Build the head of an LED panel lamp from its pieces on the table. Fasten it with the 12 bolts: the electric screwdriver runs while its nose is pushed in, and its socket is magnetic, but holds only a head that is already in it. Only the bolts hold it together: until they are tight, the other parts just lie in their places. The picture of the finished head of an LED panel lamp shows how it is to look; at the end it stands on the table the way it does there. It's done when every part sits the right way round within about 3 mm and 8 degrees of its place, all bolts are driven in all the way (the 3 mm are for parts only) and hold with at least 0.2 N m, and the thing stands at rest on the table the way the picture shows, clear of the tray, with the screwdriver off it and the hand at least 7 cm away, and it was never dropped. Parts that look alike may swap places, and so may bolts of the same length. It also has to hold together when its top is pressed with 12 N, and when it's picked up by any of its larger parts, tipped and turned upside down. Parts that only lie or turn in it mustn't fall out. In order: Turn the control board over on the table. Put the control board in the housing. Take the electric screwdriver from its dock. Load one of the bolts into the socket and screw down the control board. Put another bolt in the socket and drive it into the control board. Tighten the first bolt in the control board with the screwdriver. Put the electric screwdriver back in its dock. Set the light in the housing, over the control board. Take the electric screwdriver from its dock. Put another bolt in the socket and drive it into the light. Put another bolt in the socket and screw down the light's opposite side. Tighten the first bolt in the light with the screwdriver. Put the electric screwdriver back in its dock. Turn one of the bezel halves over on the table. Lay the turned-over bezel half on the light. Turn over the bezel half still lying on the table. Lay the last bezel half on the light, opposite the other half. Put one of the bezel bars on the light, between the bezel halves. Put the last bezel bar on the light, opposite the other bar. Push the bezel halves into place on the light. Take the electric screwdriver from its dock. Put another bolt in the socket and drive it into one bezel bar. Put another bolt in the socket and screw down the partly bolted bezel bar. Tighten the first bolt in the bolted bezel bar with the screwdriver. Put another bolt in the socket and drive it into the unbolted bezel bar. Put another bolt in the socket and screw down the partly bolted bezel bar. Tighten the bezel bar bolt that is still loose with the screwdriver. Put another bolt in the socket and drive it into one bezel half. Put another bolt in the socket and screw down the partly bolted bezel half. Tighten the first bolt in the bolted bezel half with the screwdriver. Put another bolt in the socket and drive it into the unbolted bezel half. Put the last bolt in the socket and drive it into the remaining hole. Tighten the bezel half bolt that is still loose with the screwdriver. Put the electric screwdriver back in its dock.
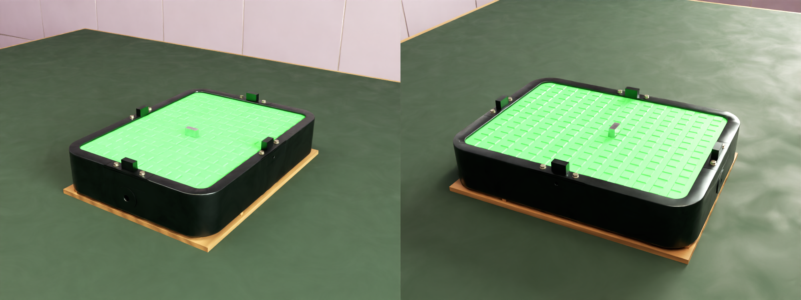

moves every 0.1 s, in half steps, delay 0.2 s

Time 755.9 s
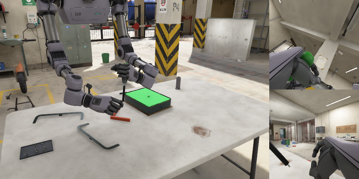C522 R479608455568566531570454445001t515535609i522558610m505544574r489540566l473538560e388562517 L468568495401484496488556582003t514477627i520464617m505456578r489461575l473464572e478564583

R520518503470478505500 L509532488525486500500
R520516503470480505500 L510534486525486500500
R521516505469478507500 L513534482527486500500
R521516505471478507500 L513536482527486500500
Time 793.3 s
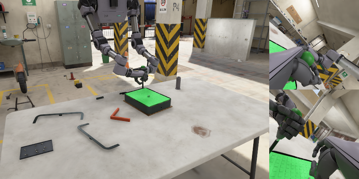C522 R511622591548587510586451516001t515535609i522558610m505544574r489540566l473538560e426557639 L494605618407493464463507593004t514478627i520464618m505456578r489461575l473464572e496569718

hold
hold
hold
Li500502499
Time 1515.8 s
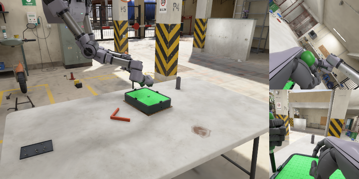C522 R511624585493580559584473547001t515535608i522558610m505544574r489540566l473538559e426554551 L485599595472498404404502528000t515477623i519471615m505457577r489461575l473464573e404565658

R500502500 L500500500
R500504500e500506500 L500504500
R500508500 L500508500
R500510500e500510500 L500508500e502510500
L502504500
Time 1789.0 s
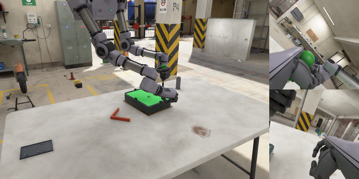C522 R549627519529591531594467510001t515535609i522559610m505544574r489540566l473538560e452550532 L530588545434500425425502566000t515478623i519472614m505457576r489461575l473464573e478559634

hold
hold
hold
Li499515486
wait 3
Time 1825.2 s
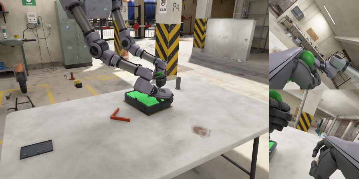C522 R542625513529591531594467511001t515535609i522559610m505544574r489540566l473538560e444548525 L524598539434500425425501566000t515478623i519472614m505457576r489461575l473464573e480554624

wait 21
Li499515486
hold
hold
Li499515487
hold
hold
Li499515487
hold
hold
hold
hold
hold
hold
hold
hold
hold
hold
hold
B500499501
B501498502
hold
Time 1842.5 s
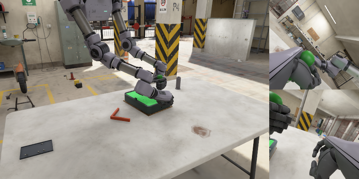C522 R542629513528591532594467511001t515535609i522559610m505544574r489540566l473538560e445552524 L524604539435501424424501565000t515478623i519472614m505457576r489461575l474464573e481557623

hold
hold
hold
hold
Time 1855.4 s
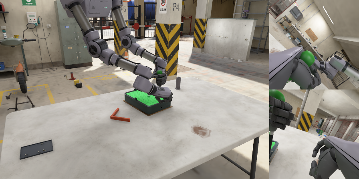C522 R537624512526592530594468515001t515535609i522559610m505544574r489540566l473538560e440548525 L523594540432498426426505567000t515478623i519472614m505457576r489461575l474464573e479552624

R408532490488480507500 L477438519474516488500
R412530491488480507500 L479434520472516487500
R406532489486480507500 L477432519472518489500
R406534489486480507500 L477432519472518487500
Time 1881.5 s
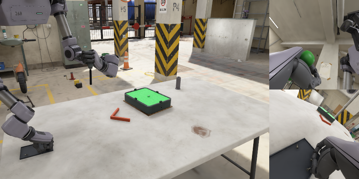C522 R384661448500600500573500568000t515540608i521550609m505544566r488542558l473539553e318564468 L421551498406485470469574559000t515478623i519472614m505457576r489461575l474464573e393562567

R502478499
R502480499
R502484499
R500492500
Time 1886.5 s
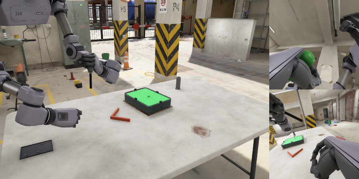C522 R429609443499561579599492508000t515540608i521550609m505544566r488542558l473539553e344556446 L423553486406482469468580550000t515478623i519472614m505457576r489461575l474464573e401556555

R550456496528520511500 L499502487498500500500
R548456495529520509500 L501502488498500500500
R547458493527520509500 L501502488
R540466495523516508500 L500502490499500498500
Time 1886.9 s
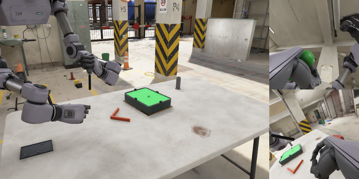C522 R440598442507543590600501492000t515540608i521550609m505544566r488542558l473539553e350554444 L423554483407480470467581548000t515478623i519472614m505457576r489461575l474464573e403554552

R529472499517510506500 L499502494
R515486499 L501500496
R502498499502502500500
hold
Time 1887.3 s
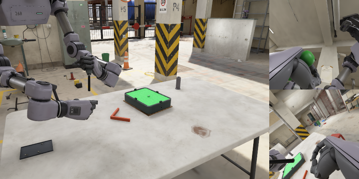C522 R448591442514530594598508483000t515540608i521550609m505544566r488542558l473539553e353552444 L423554481407480470468582548000t515478623i519472614m505457576r489461575l474464573e404553550

hold
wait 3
L500498500498500500500
hold
hold
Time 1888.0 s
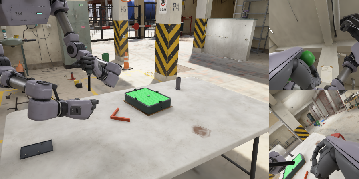C522 R448591441515530594598508482000t515540608i521550609m505544566r488542558l473539553e353552444 L423554481407480470467582547000t515478623i519472614m505457576r489461575l474464573e404553550

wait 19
R500498502 Li499515486
R498494510501500502500
R493486521504498507500
R487480528506496510500 Li499515487
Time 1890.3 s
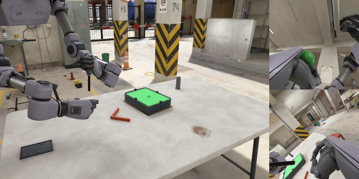C522 R448591442515530594598509482000t515540608i521550609m505544566r488542558l473539553e352553444 L423554481407480470467582547000t515479623i519472614m505457576r489461575l474464573e404553550

R490482522504498509500 L500500500
R495492511
Li499515487
hold
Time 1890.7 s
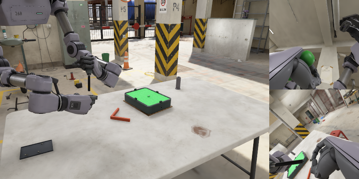C522 R446587447512528595598515484000t515540608i521550609m505544566r488542558l473539553e349555447 L423554481407480470467582547000t515478623i519472615m505457576r489461575l474464573e404553550

R500498500
hold
hold
hold
hold
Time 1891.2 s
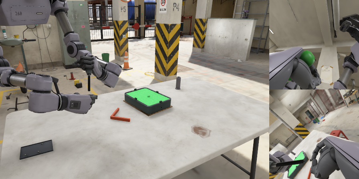C522 R446587447512528595598515484000t515540608i521550609m505544566r488542558l473539553e349555447 L423554481407480470467582547000t515478623i519472614m505457576r489461575l474464573e404553550

hold
hold
hold
hold
R500500500
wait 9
R500498502498500500500
R499496506496502501500
R498494508491504502500
R498492510489506502500
R498492510487506501500i500496498
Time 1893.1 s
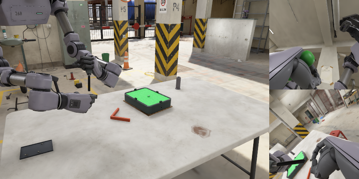C522 R445587448513531594597515482000t515540608i521550609m505544566r488542558l473539553e347557449 L423554481407480470467582547000t515478623i519472614m505457576r489461575l474464573e404553550

R498494510489506502500
R498494508489506502500
R499494506489506502500
R499494506489504502500
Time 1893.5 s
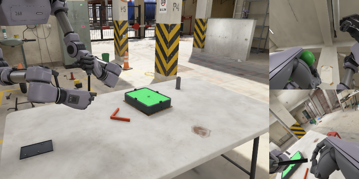C522 R445586449516539591596514476000t515540608i521550610m505544566r488542558l473539553e343559453 L423554481407480470467582547000t515478623i519472614m505457576r489461575l474464573e404553550

R499496504491504502500
R500496502491506502500
R500498502494504501500
R500500502494504501500
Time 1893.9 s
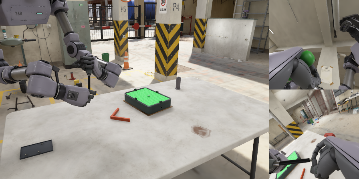C522 R445585450519546587595514472000t515540608i521550610m505544566r488542558l473539553e342560457 L423554481407480470467582547000t515478623i519472614m505457576r489461575l474464573e404553550

R501498502494504501500
R501498502494504501500
R501500502494502501500
R500500502493502502500
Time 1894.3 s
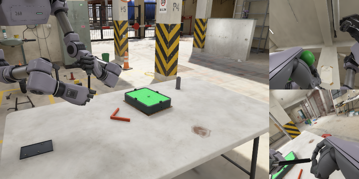C522 R445585450522550584594513468000t515540608i521550610m505544566r488542558l473539553e341561459 L423554481407480470467582547000t515478623i519472614m505457576r489461575l474464573e404553550

R500500502493504502500
R500500502494504501500
R499500504494504501500
R501498502493504502500
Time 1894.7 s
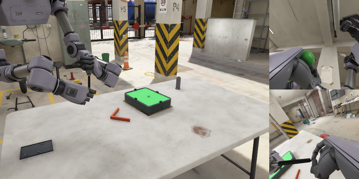C522 R445585450523554581593512465000t515540608i521550610m505544566r488542558l473539553e341562462 L423554481407480470467582547000t515478623i519472614m505457576r489461575l474464573e404553550

R501498502493504502500
R501498502491504502500
R500498502491506502500
R500496502489506502500
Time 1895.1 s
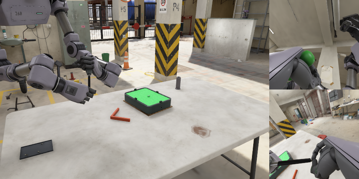C522 R445585451524559577592512462000t514540608i521550610m505544566r488542558l473539553e341562465 L423554481407480470467582547000t515478623i519472614m505457576r489461575l474464573e404553550

R498496500489506502500
R498496500491504502500
R498498500493504502500t503503498
hold
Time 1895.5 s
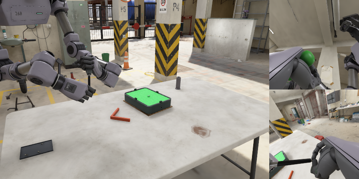C522 R445585450527564572590510457000t514540608i521550610m505544566r488542558l473539553e341563469 L423554481407480470467582547000t515478623i519472614m505457576r489461575l474464573e404553550

hold
hold
hold
hold
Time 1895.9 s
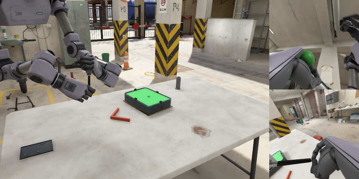C522 R445585450527566570589510456000t514540608i521550610m505544566r488542558l473539553e341563470 L423554481407480470467582547000t515478623i519472614m505457576r489461575l474464573e404553550

hold
hold
hold
Ri500496497
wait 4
R500500500498500500500t503503499m500501499
Ri500497498
R500500500498502500500t503502499
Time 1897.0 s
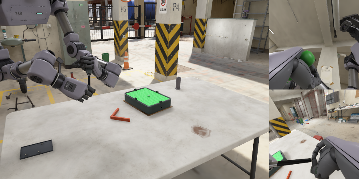C522 R445585450527566570589510456000t515540608i521550609m505544566r488542558l473539553e341563470 L423554481407480470467582547000t515478623i519472614m505457576r489461575l474464573e404553550

R500500498498502500500t502502499m500500501r500500501
R500500498498502501500l500500501
R501502496i500498498m500499502
R501502494498500500500r500499501
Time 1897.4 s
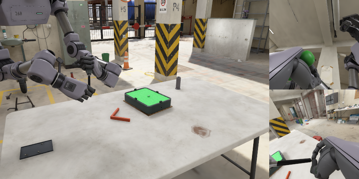C522 R445585450528567569589509455000t515540608i521550610m505545566r488542559l473539553e341563471 L423554481407480470467582547000t515478623i519472614m505457576r489461575l474464573e404553550

R499502494498500500500t502502500l500500501
Rm500500501r500500501
Rr500500501
hold
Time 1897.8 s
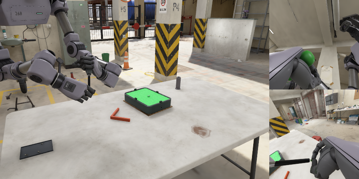C522 R445585449528568568589509455000t515540608i521551610m505544568r488541560l473539555e341563470 L423554481407480470467582547000t515478623i519472614m505457576r489461575l474464573e404553550

Rm500500501r500500501
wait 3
Rt501501499
hold
Rl500499501
Ri500497499
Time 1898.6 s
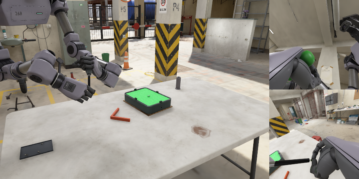C522 R445585449528568568589509455000t515540608i521551609m505544569r488541561l473539555e341563470 L423554481407480470467582547000t515478623i519472614m505457576r489461575l474464573e404553550

hold
hold
hold
hold
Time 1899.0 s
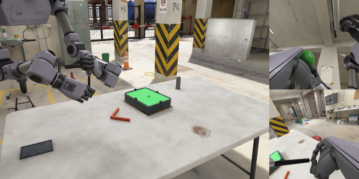C522 R445585449528568568589509455000t515539608i521550610m505544569r488541561l473538556e341563470 L423554481407480470467582547000t515478623i519472614m505457576r489461575l474464573e404553550

Rt501504499i500497498
R500500498504498499500i500496497m500500498r500500499l500501498 Lt505481496
R503502497511494498500r500500498
R503504495517490496500m500500498
R504506493522488495500r500501498
R502508492528486494500m500500499l500500499 Li499515487
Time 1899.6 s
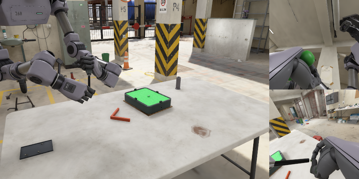C522 R445585449526564572590511458000t515540608i521550610m505544567r488541560l473539554e341562466 L423554481407480470467582547000t515479623i519472614m505457576r489461575l474464573e404553550

R502508492532484493500
R502510490532484493500
R504510493532484493500 Li499515487
R504510493532484493500 Lt504481496
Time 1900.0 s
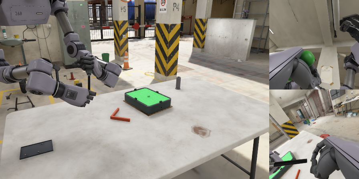C522 R445586448520546586595514471000t515540608i521550610m505544566r488542558l473539553e343559454 L423554481407480470467582547000t515478623i519472615m505457576r489461575l474464573e404553550

R502506492526486496500
R501502496513492497500
hold
hold
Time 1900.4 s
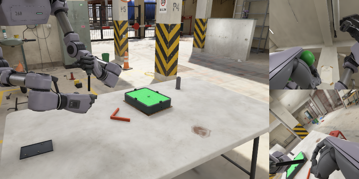C522 R446587447512526596598515484000t515540608i521550610m505544566r488542558l473539553e349555447 L423554481407480470467582547000t515478623i519472615m505457576r489461575l474464573e404553550

hold
Rt501504498
hold
hold
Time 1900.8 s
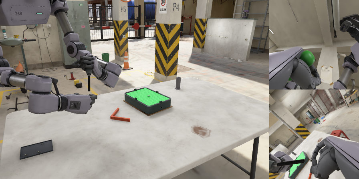C522 R446587447512526596598514484000t515540608i521550610m505544566r488542558l473539553e348555447 L423554481407480470467582547000t515478623i519472615m505457576r489461575l474464573e404553550

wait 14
R500498502500502502500
R499496504499502504500
R499494506497502503500
R500494508495504505500
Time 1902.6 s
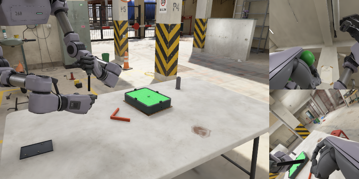C522 R445587447512527596597515483000t515540608i521550610m505544566r488542558l473539553e348556448 L423554481407480470467582547000t515478623i519472614m505457576r489461575l474464573e404553550

R500492510495504505500
R497492512497504505500
R498492508495506505500
R499492506491506504500
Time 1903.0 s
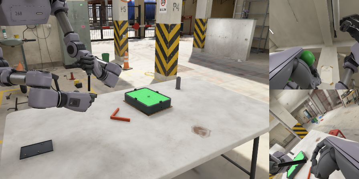C522 R445586449513530594596518481000t515540608i521550610m505544566r488542558l473539553e345558451 L423554481407480470467582547000t515478623i519472614m505457576r489461575l474464573e404553550

R499494506489506502500
R499496504492506500500
R499498504491504502500
R500496502491504502500
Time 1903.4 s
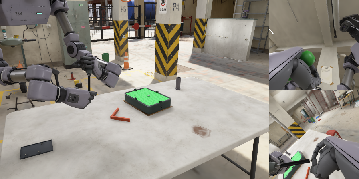C522 R445585450517536592595519475000t515540608i521550610m505544566r488542558l473539553e343559454 L423554481407480470467582547000t515478623i519472614m505457576r489461575l474464573e404553550

R500496502494504501500
R500498502494504501500
R501500502494504501500
R501500502494502501500
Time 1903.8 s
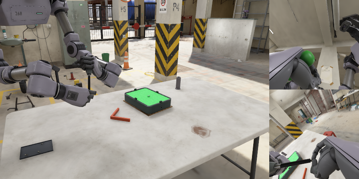C522 R445584450519541589594518471000t515540608i521550610m505544566r488542558l473539553e342560457 L423554481407480470467582547000t515478623i519472614m505457576r489461575l474464573e404553550

R501500502494502501500
R501498502494504501500
R501498502493504502500i500496498
R501500502493504502500
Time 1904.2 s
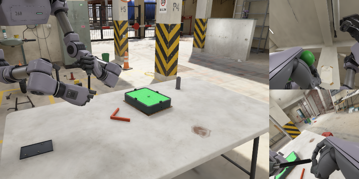C522 R445584451521546586593517468000t515540608i521550609m505544566r488542558l473539553e341561459 L423554481407480470467582547000t515478623i519472614m505457576r489461575l474464573e404553550

R500500502494504501500
R500500502494504501500
R500500502491504502500
R500498500491504502500
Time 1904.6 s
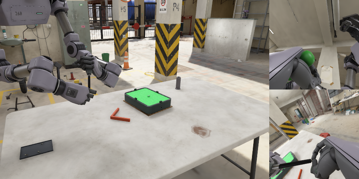C522 R445585451523550583592517464000t514540608i521550610m505544566r488542558l473539553e341562462 L423554481407480470467582547000t515478623i519472614m505457576r489461575l474464573e404553550

R500498500491504502500
R498498500489506502500
R498496500489506502500
R496498499491504502500
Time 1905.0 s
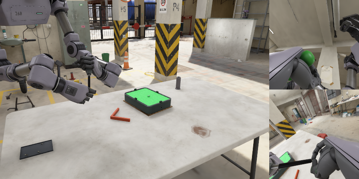C522 R445584451525556579590516460000t514540608i521550610m505544566r488542558l473539553e341562465 L423554481407480470467582547000t515478623i519472614m505457576r489461575l474464573e404553550

R499498498
R500498498498502500500
hold
R500500500500500500500
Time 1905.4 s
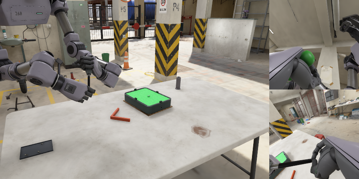C522 R445584450527560575589515457000t515540608i521550610m505544566r488542558l473539553e341563468 L423554481407480471467582547000t515478623i519472614m505457576r489461575l474464573e404553550

hold
hold
L502498500500498498500
hold
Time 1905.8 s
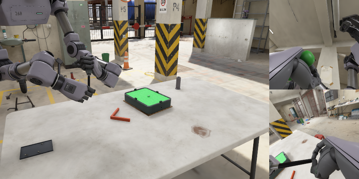C522 R445584450527560575589514457000t515540608i521550610m505544566r488542558l473539553e341563468 L423554481407480471467582547000t515478623i519472614m505457576r489461575l474464573e404553550

L500500500
Rt502504498
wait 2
Rm500501499
Rt502503498i500497498
R499500498498502501500
Ri500498498m500500501
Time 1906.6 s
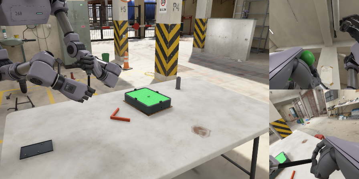C522 R445584450527560575589514457000t515540608i521550610m505544565r488542558l473539553e341563468 L423554481407480470467582547000t515478623i519472614m505457576r489461575l474464573e404553550

R500500498498502501500t502502499r500499501l500500501
R501500496498500500500m500499502
R501500494498500500500t501502499i500498499r500499502
R501502494l500500501
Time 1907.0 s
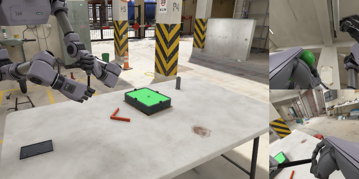C522 R445584450527562574588515455000t516539608i521550610m505545566r488542559l473539553e341563468 L423554481407480470467582547000t515478623i519472614m505457576r489461575l474464573e404553550

R501502496498502500500m500500501
hold
Rm500500501r500500501
Rl500500501
